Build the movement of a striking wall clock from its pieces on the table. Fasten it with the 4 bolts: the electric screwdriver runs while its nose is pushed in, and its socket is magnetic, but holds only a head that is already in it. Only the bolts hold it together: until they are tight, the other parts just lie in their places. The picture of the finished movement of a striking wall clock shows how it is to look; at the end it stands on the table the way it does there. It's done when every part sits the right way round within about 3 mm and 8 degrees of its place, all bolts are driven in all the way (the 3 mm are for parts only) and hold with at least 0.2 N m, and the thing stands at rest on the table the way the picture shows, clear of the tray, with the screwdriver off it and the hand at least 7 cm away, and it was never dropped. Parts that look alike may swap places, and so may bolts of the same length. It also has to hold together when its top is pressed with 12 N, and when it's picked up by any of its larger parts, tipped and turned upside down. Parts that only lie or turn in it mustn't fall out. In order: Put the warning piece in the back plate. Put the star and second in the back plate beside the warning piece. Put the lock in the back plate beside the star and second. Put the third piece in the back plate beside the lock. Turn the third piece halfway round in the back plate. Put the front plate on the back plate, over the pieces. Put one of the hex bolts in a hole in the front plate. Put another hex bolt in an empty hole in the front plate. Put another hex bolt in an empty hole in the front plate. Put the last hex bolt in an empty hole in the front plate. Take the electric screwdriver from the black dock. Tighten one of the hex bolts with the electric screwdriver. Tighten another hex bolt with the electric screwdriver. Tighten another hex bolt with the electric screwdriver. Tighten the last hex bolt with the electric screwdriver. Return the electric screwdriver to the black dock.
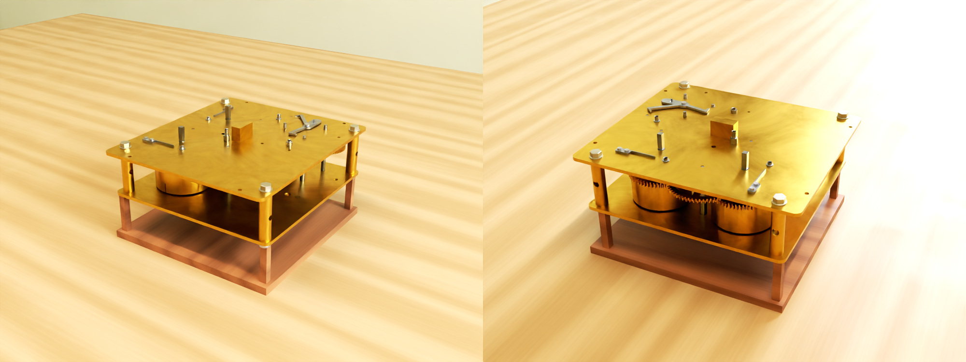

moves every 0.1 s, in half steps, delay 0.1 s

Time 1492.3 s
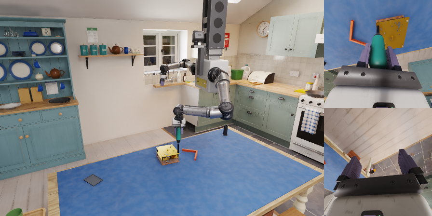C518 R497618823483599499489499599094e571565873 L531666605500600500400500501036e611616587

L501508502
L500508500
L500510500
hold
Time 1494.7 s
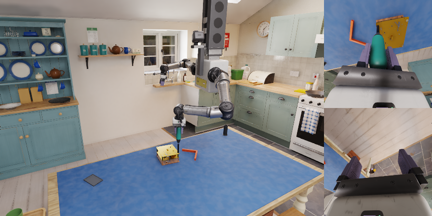C518 R497618824483599499489499599094e571565873 L532665605499600500400499502036e612615586

L477464512
L452474526
L428490537
L414498545
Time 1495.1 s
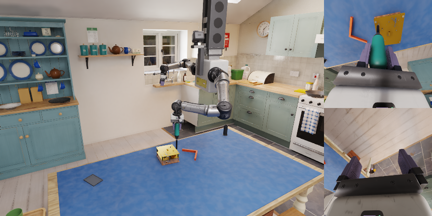C518 R497618823483599499489499599094e570565873 L524658609500600500400500501036e601617589

L409498548
L409498548
L406498548
L412498543
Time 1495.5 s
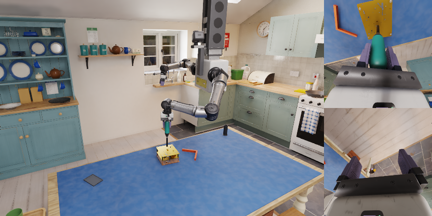C518 R497618824483599499489499599094e570565873 L505658619500600500400500501036e581622600

L425498536
L448506524
L472514513
L491512504
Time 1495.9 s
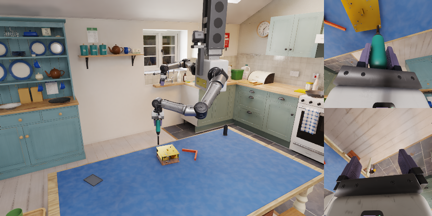C518 R497618824483599499489499599094e570565873 L490659626500600500400500501036e569622607

hold
L499498498
hold
hold
hold
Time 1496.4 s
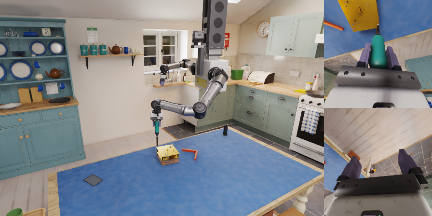C518 R497618824483599499489499599094e571565873 L490660626500600500400500502036e569622608

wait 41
L499502498
L499506498
L499508498
L499506498
L500504500
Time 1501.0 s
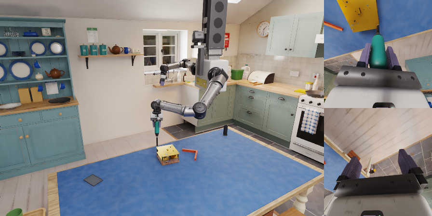C518 R497618824483599499489499599094e571565873 L490662626500600500400500502036e569623608

L500504500
L499504498
L500502497
L502502499
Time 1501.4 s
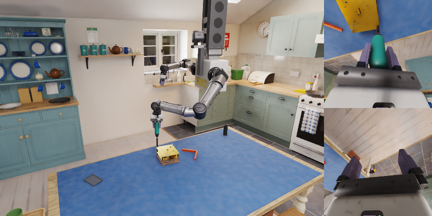C518 R497618824483599499489499599094e571565873 L490664626500600500400500502036e570623608

L500502500
L500504500
L500506500
hold
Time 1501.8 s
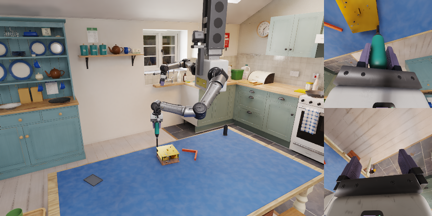C518 R497618823483599499489499599094e571565873 L490664626500600500400500502036e570623608

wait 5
L501506502
Le502498496
L500508500
L502508499
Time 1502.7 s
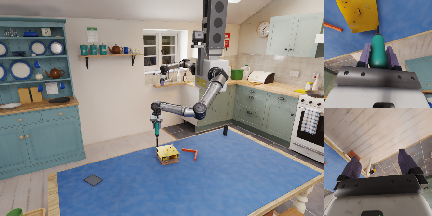C518 R497618823483599499489499599094e571565873 L490664626500600500400500502036e570623608

hold
L504508499
L503510498
hold
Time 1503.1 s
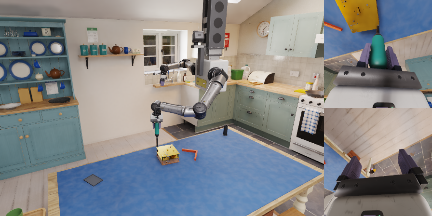C518 R497618823483599499489499599094e571565873 L490665626500600501400500502036e570623608

hold
hold
hold
hold
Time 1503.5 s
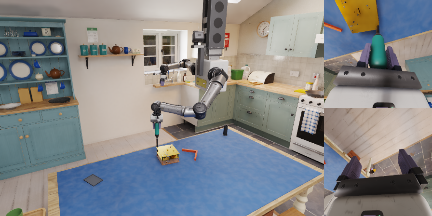C518 R497618823483599499489499599094e571565873 L490665626500600500400500502036e570623608

hold
hold
hold
L502506499
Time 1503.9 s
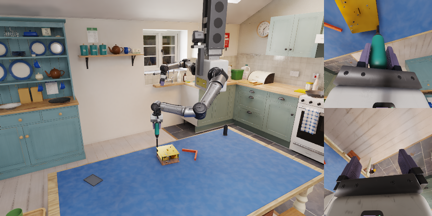C518 R497618823483599499489499599094e571565873 L490665626500600500400500502036e570623608

L502508499
hold
L502508499
L502510499
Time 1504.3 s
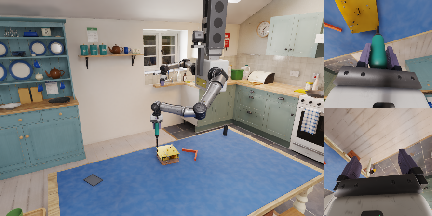C518 R497618823483599499489499599094e571565873 L490665626500600500400500502036e570623608

hold
L502510499
hold
L503510500
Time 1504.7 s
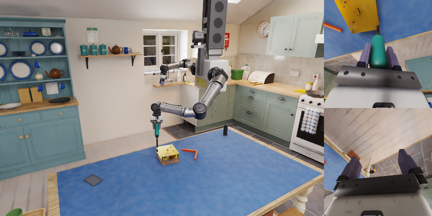C518 R497618823483599499489499599094e571565873 L490666626500600501400500502036e570623608

L503510500
hold
L502510499
hold
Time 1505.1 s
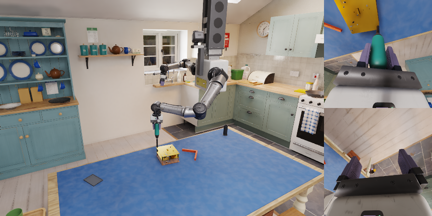C518 R497618823483599499489499599094e571565873 L490666626500600500400500501036e570624608

L501510502
hold
hold
hold
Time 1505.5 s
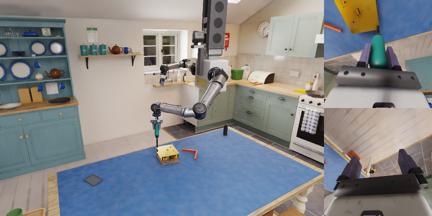C518 R497618823483599499489499599094e571565873 L490666626500600500400500501036e570624609

hold
L502508499
hold
hold
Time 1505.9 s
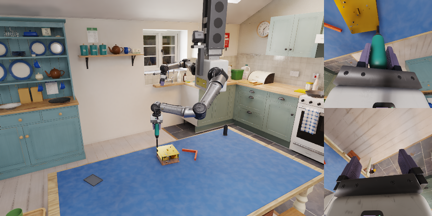C518 R497618823483599499489499599094e571565873 L490666626500600500400500501036e570624609

hold
hold
hold
hold
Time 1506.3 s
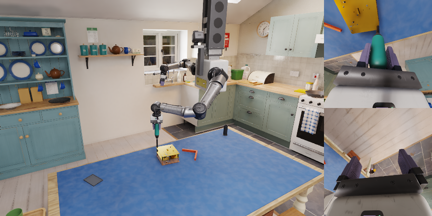C518 R497618824483599499489499599094e571565873 L490667626500600500400500501036e570624609

hold
hold
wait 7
L503502500
L503496500
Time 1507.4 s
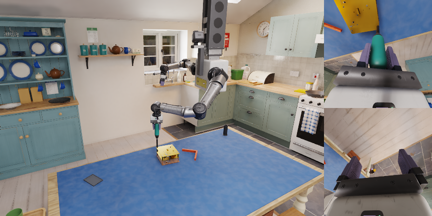C518 R497618823483599499489499599094e571565873 L490666626500600500400500501036e570624609

L502492499
L500490497
L500484497
L500480500
